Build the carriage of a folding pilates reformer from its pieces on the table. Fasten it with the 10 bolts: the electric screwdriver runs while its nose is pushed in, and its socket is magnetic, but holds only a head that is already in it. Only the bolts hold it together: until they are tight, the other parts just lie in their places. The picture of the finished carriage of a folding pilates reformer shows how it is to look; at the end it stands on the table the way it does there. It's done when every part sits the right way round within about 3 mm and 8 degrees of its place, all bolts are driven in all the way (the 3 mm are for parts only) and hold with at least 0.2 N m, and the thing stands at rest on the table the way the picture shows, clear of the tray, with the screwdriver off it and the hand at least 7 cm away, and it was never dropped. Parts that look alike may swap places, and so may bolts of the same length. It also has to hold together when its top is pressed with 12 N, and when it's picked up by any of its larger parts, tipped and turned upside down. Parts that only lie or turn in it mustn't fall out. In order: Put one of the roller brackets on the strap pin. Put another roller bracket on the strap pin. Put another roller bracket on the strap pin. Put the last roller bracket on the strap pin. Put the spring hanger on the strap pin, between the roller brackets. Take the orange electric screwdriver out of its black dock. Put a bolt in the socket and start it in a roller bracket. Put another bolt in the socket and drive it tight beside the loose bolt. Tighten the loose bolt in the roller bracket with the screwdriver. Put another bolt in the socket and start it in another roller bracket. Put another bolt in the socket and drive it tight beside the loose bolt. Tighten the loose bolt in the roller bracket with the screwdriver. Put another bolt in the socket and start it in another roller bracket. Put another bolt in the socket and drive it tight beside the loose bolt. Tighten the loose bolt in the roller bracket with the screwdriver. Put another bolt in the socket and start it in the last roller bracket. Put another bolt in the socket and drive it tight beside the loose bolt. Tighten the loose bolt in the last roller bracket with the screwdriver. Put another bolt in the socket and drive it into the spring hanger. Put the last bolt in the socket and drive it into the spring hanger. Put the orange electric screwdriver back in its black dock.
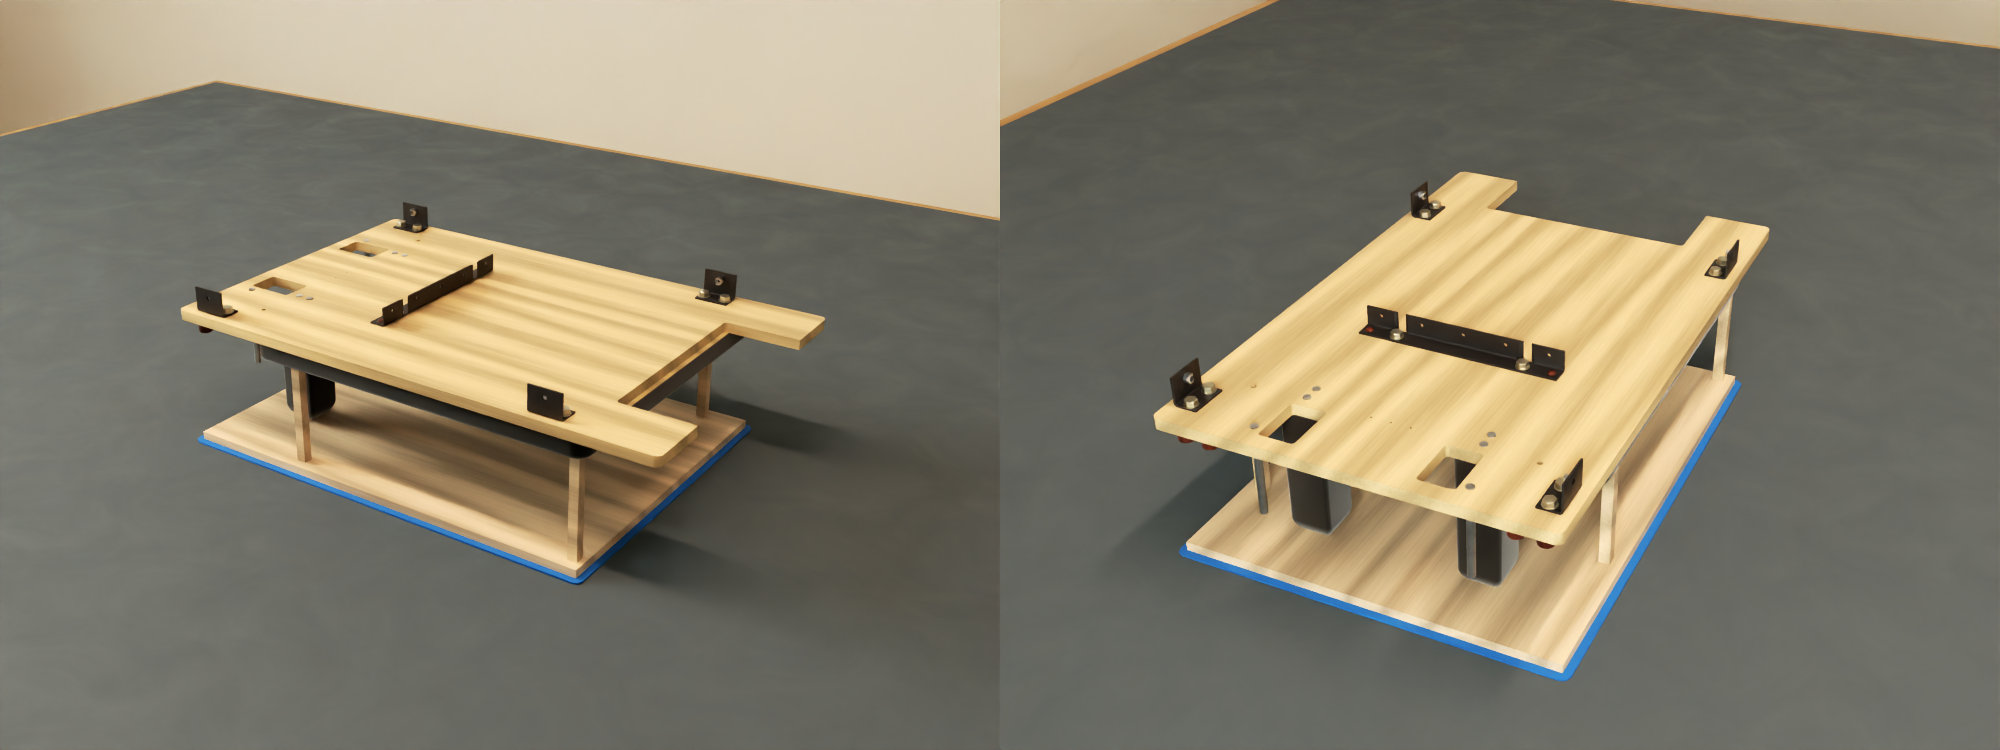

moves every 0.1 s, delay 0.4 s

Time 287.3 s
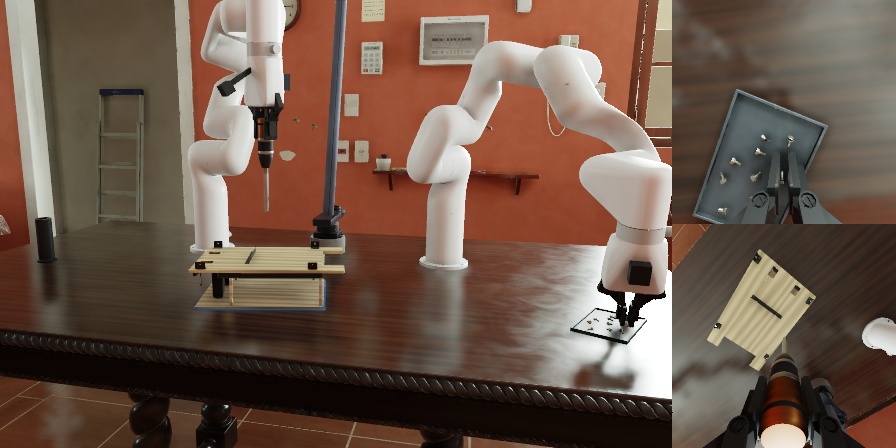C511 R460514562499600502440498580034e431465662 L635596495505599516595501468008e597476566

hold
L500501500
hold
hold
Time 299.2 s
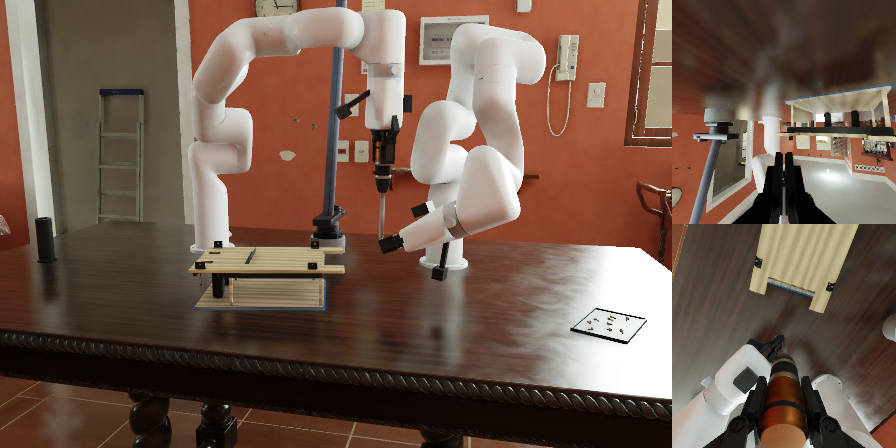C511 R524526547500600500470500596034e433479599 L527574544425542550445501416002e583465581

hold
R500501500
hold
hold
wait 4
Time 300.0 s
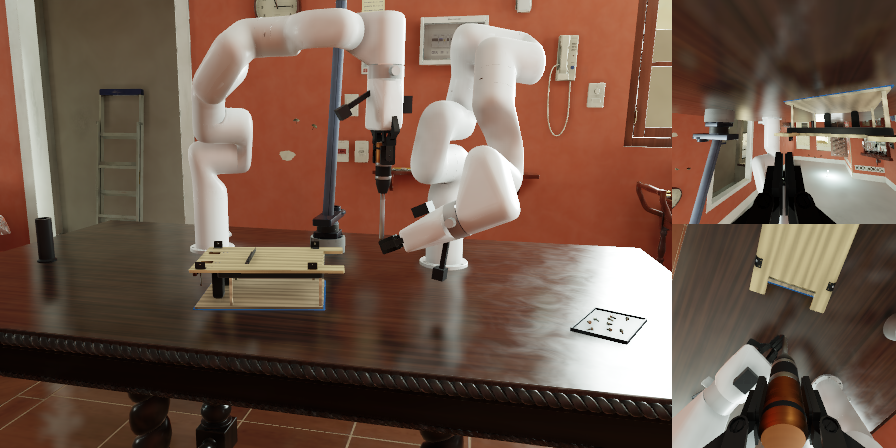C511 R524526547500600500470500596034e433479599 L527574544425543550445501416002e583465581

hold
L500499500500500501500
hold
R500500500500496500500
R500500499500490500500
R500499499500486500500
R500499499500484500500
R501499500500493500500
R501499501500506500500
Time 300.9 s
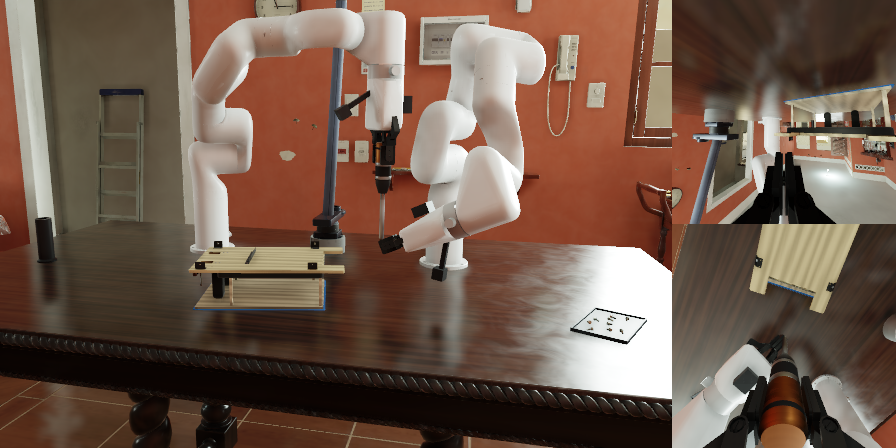C511 R524526547500600500467500594034e433479599 L527574544424542550445500416002e583465581

R501499502500516500500
R500499502500519499500
R499500502500518500500
R498500501500517500500
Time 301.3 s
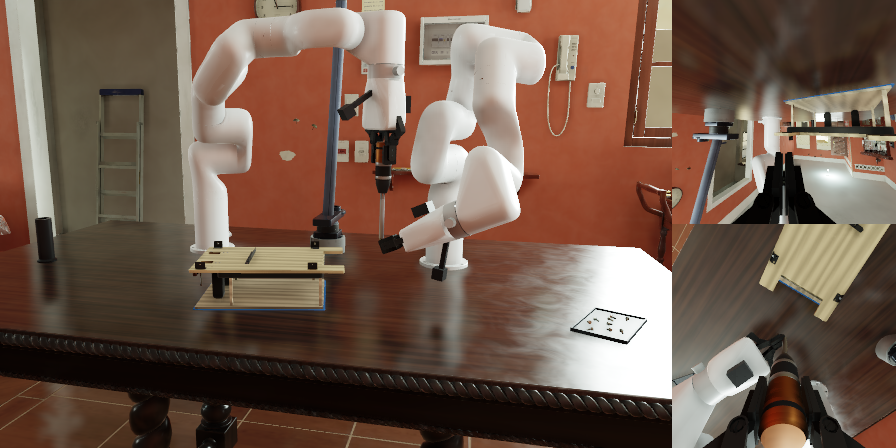C511 R524526547500600500454500589034e434479599 L527574544424542550445500417002e583465581

R498500500500516500500
R498499499500515500500 L500500500
R499499498500505500500
R500499498500493500500
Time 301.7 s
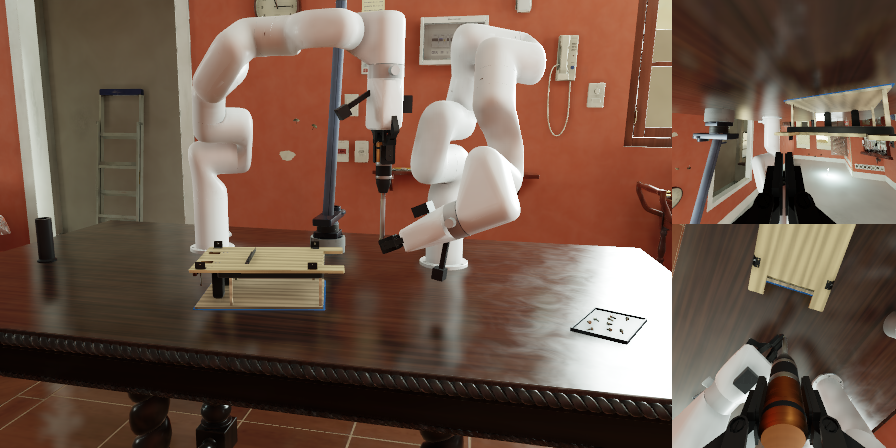C511 R524526548500600500478500598034e433478600 L527574544424542550445500416002e583465581

R502499498500485500500
R502499499500482500500
R502499500500481500500
R501500501499480500500
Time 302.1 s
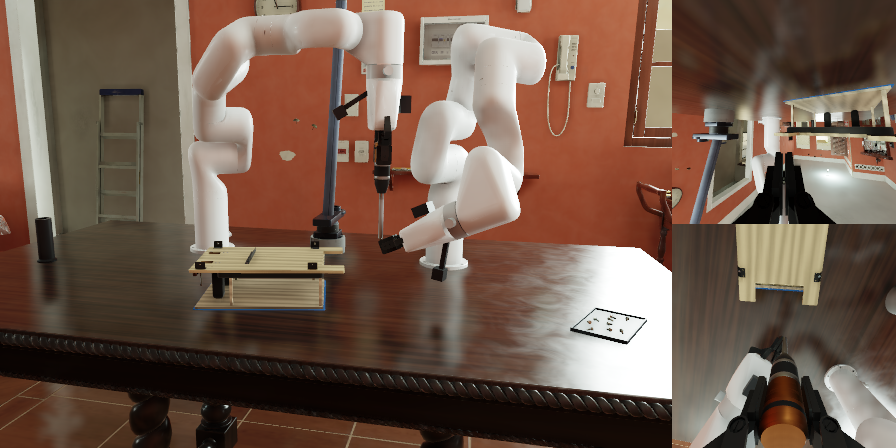C511 R524526547500600500491500600034e434478601 L527574544424542550445500416002e583465581

R500500501499482500500
R500500501500483499500
R500500500500493499500
R500500500500506499500
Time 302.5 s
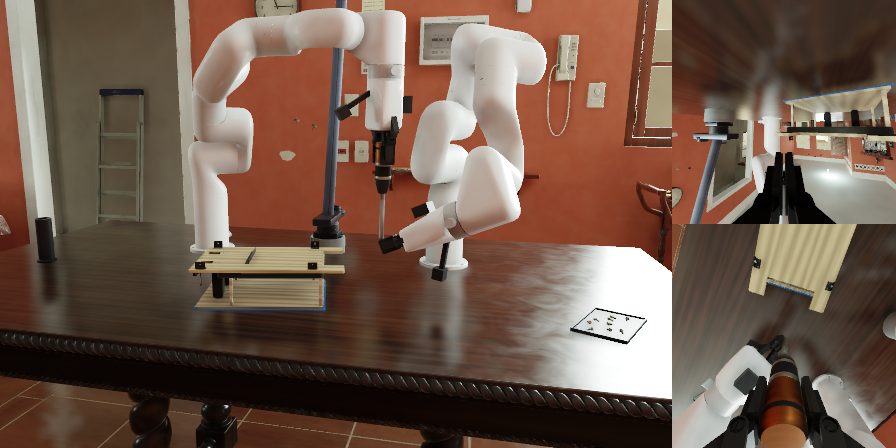C511 R524526547499600500466500594034e434479600 L527574544424542550445500416002e583465580

R500500500500515500500
R500500500500518500500
R500500500500514500500
hold
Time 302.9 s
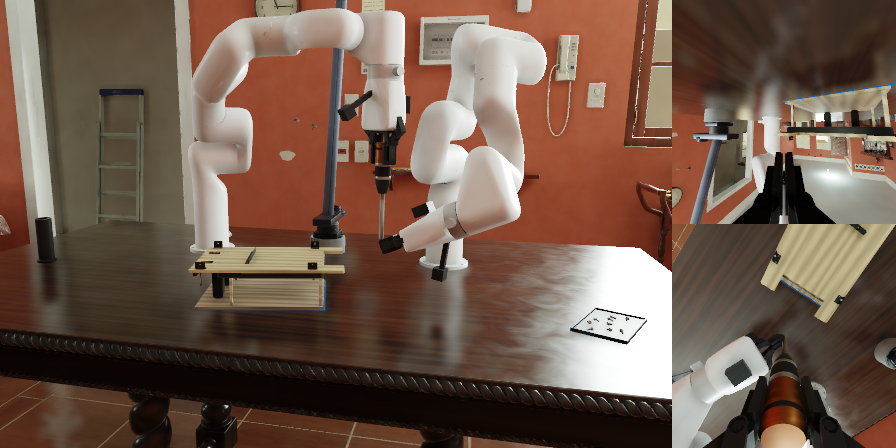C511 R524526547500600500451500587034e433478600 L527574544424542550445500416002e583465580

hold
hold
hold
hold
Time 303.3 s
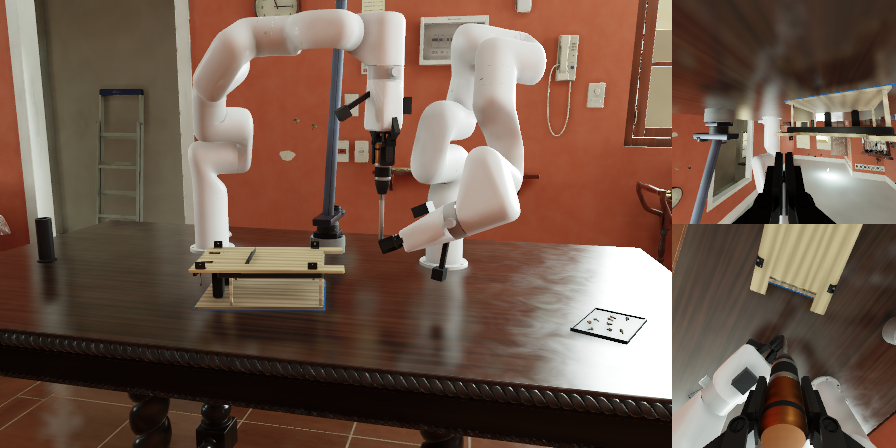C511 R524527547499600500470500596034e434478601 L527574544424542550445500417002e583465580

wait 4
L500501500500500500514
hold
L500500500500500499508
hold
hold
hold
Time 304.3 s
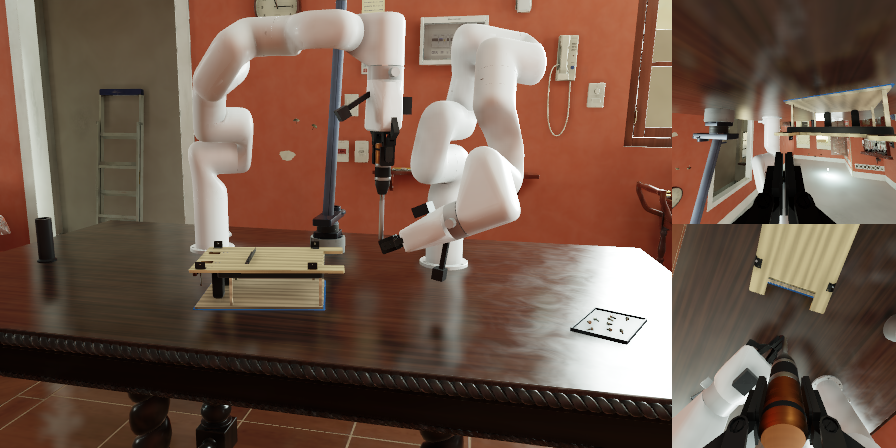C511 R524527547499600500470500595034e434478601 L527574544424542550445500416009e584465580

hold
hold
hold
hold
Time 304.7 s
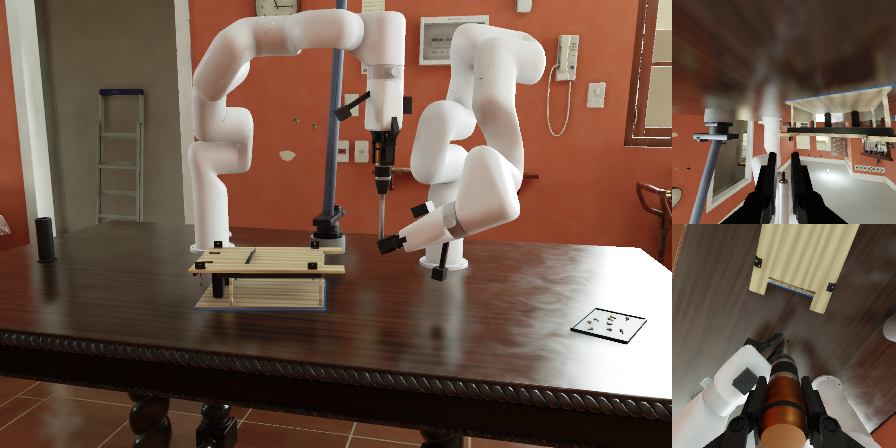C511 R524526547500600500470500595034e434478601 L527574544425543550445501417014e583465581

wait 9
L501500500
R499493501 L506497496
R497486502 L512493492500500500512
R489485505 L518492488500500498500
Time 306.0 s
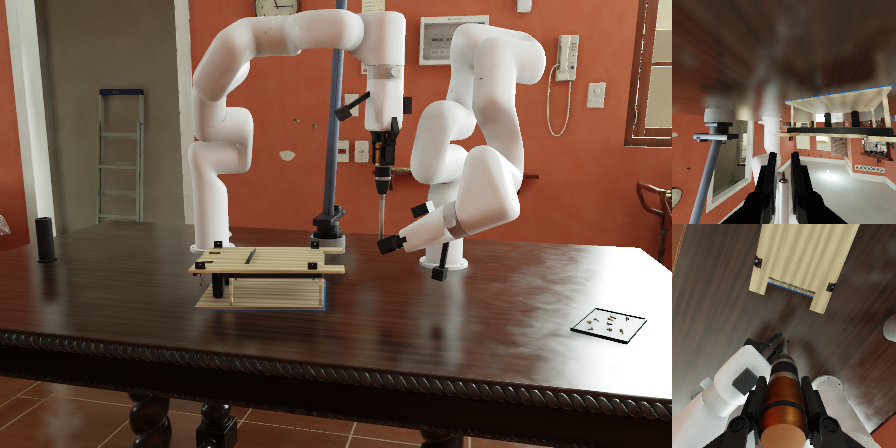C511 R524527547500600500470500595034e434478601 L527574544425543550445501417014e583465581

R480491509 L522494488500499496500
R468499513 L530498485500498491500
R460502518 L536502484500497485500
R454503522 L544505480500496480500
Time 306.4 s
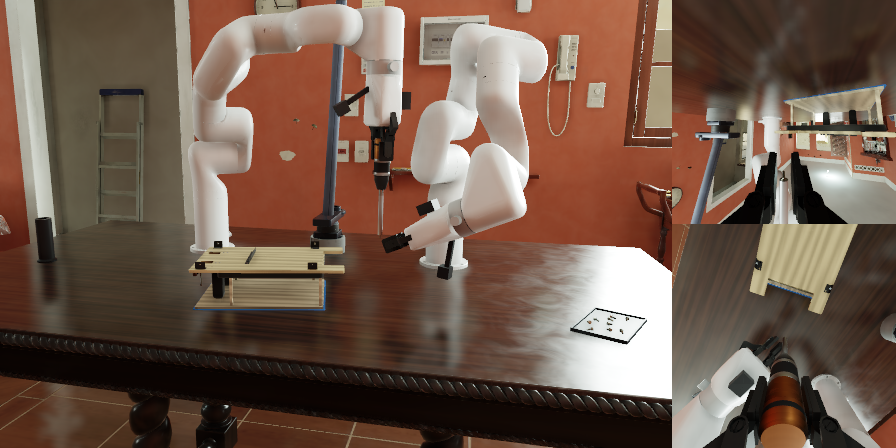C511 R522522548500600500470500595034e433476602 L531572542425543550445501417014e584465581

R453504523 L550508478499495477500
R456505520 L555508477499494476500
R463505517 L553507477498494475500
R471508512 L553508477498493475500
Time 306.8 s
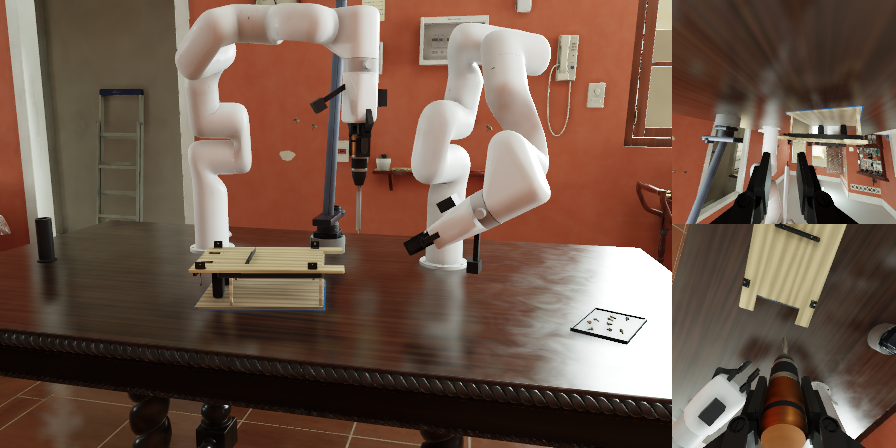C511 R507523556500600499470501595034e420465617 L545572534433557547450511414026e582463584

R479512508 L553508476497492475500
R488514505500500500500 L556509477496491476500
R495512503 L555507476495492476500
R499507501 L555507476494491476500
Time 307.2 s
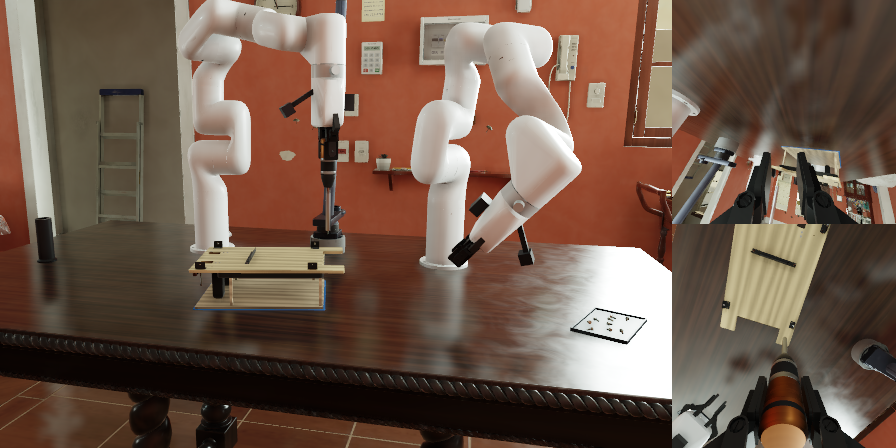C511 R492526563500600499470501595034e422460643 L567575524452578539465523409026e582463585

L553506475493490477500
L553507475493490477500e509503496
L551508475493490478500
L551507476491490479500
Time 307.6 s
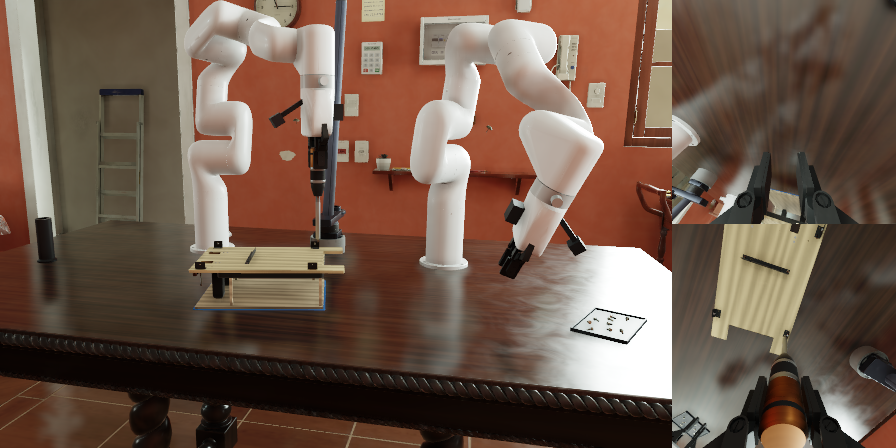C511 R489531565500600499470501595034e422460648 L590578514476593528485525404026e583463584

L551506477491490479500
L546506480491492481500
L540507482492493484500
L529513488494495489500
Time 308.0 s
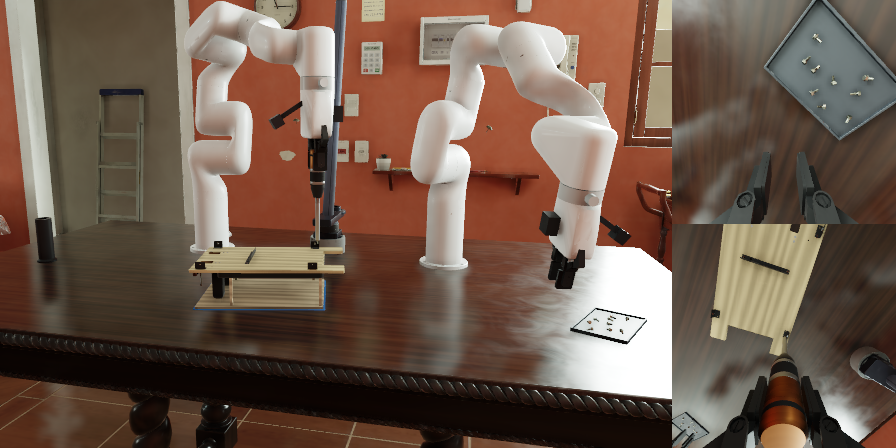C511 R489531564500600499470501595034e422460648 L612581504502599516507516402026e587465582

L516520492496497493500
L505521496
L501515499499500498500
L499508500
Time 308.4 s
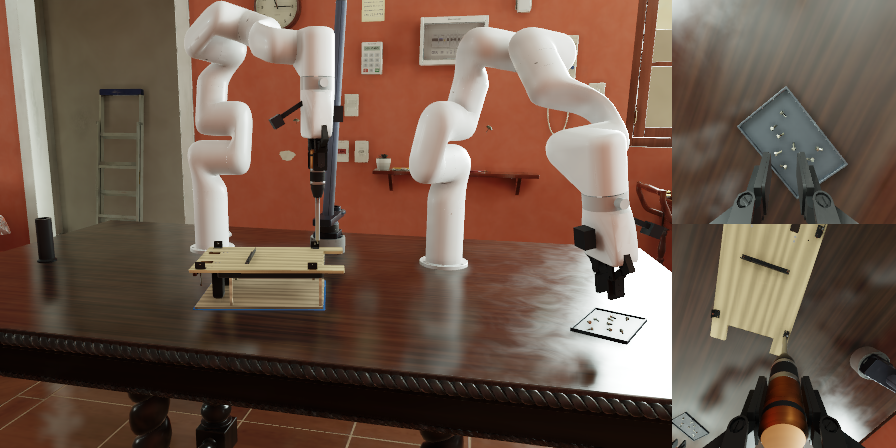C511 R489531564500600499470501595034e422460648 L629584496522597507520503402026e590468577

L499503500
hold
hold
hold
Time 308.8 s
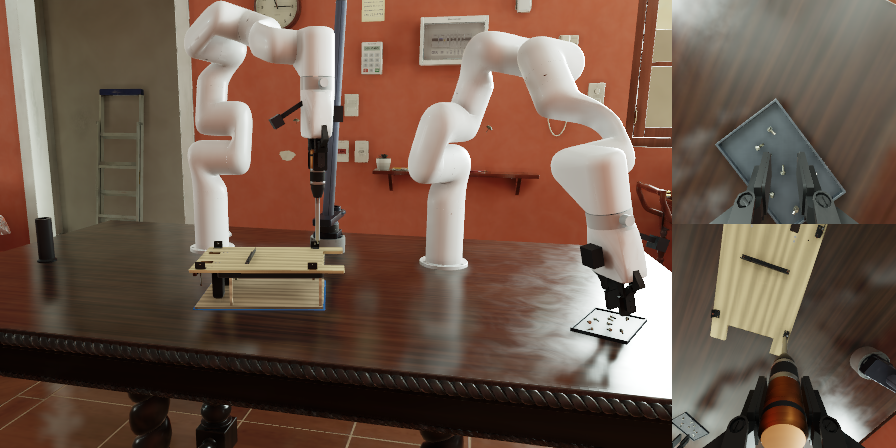C511 R489531564500600499470501595034e422460648 L631590495525597506520500402026e592470574

hold
hold
hold
hold
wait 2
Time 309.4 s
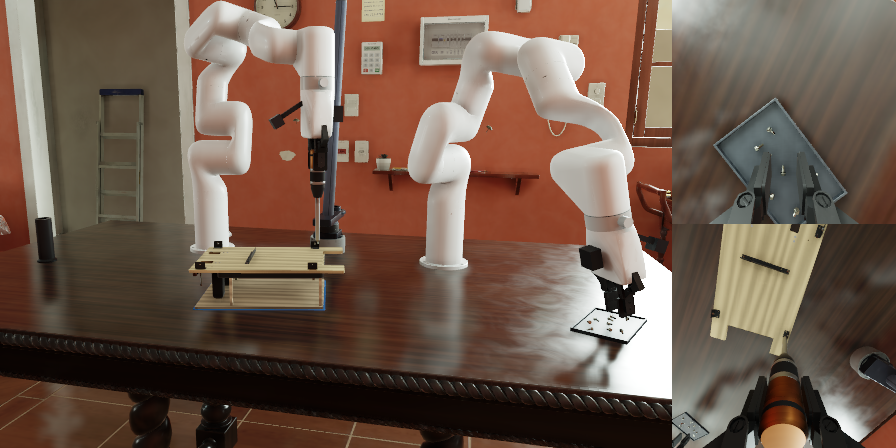C511 R489531564500600499470501595034e422460648 L631591495525597506521500402026e592470574

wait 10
R501500500
R501501500
R501503501
R501504501
R501503501
hold
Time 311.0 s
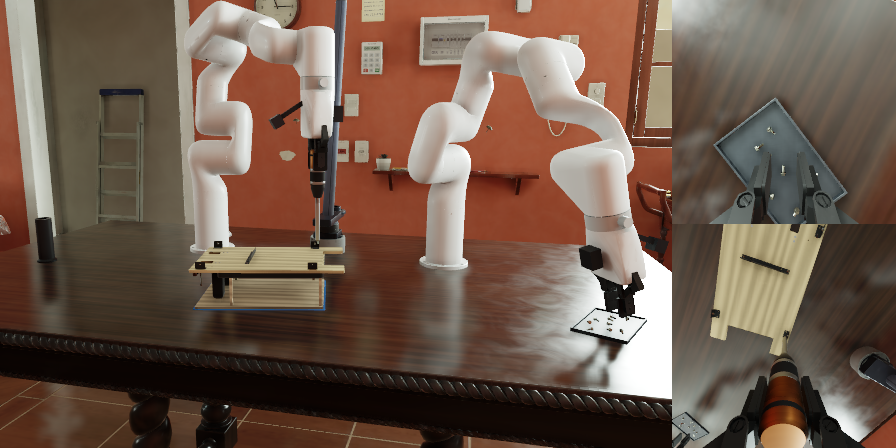C511 R489531564500600499470501595034e422460647 L631591495525597506521500402026e592470574

hold
hold
hold
hold
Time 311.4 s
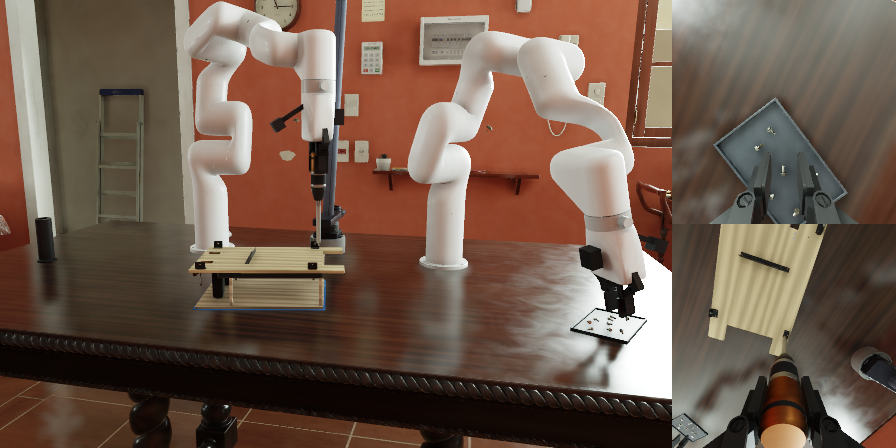C511 R489533565500600499470501595034e422460647 L631591495525597506521500402026e592470574

R499499500
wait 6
R499500499
hold
R499501499
hold
R500501500
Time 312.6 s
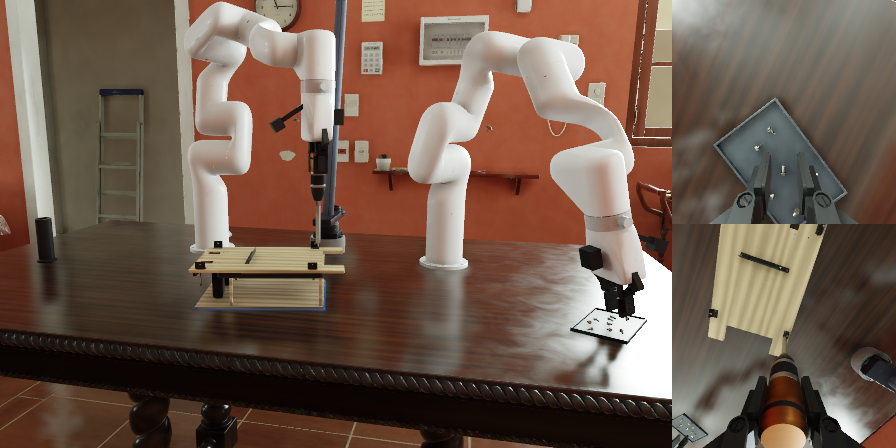C511 R489533565500600499470501595034e422460648 L631591495525597506521500402026e592470574

hold
R500501501
hold
R500501500
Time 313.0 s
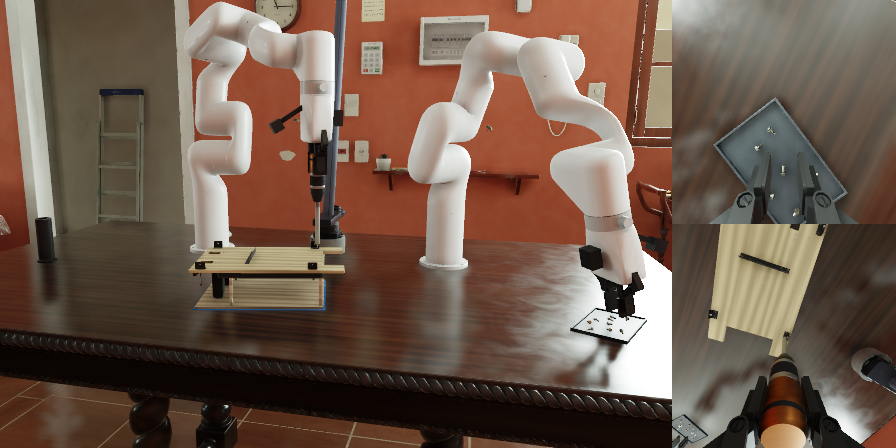C511 R489533564500600499470501595034e422460647 L631591495525597506521500402026e592470574

hold
R500501500
hold
R500501500
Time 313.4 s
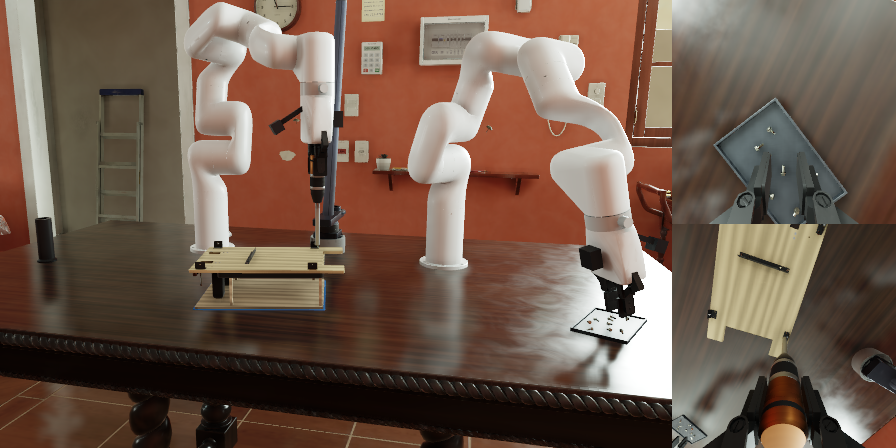C511 R489534564500600499470501595034e422460648 L631591495525597506521500402026e592470574

hold
R500501500
hold
hold
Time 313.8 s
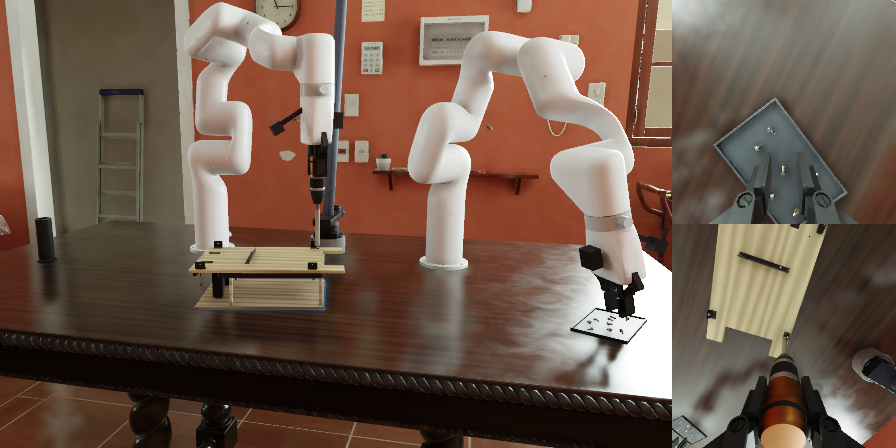C511 R489535564500600499470501595034e422460647 L631591495525597506521500402026e592470574

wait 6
R501501500
R501500501
hold
hold
R500499501
R499499501
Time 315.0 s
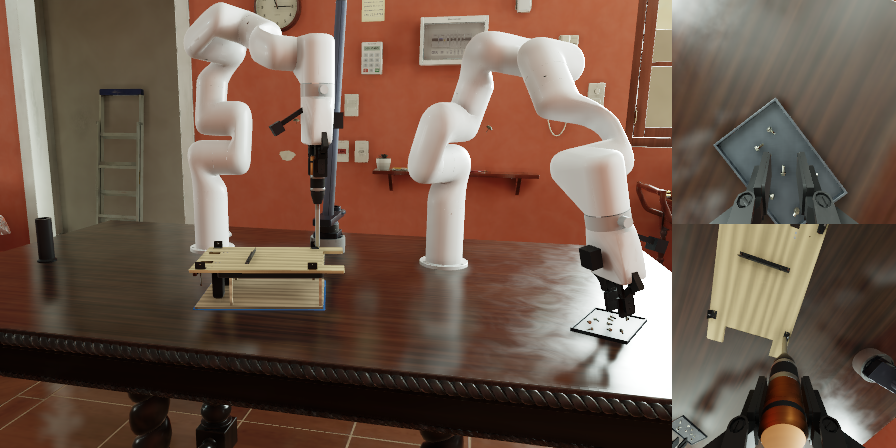C511 R489535564500600499470501595034e422460647 L631591495525597506521500402026e592470574

hold
R499500499
hold
R499501498
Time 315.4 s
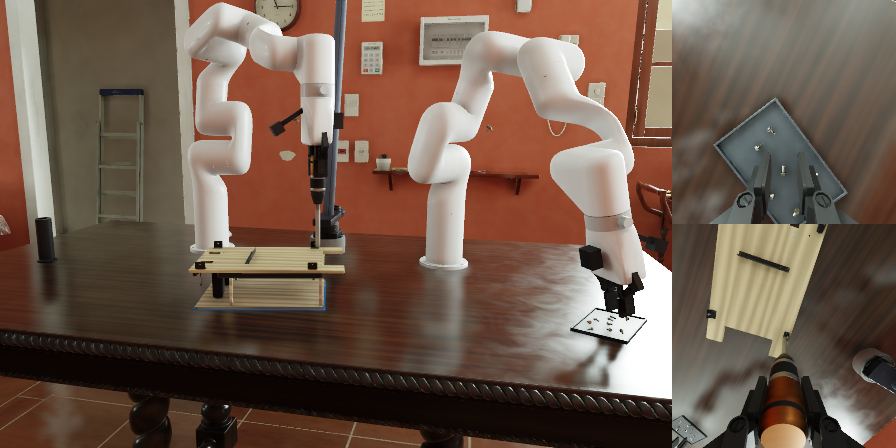C511 R489535565500600499470501595034e423461648 L631591495525597506521500402026e592470574

hold
R500500499
R501500500
hold
